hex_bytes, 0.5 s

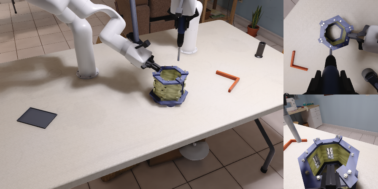R 65 656 1053, 83 36 -43, -49 11 -86, 0. L 174 450 1072, 0 100 1, -95 0 32, 34. Camera 1572, 0 62 79, 100 0 0

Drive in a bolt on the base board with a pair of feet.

800800800800800800FF4800800800800800800FF2
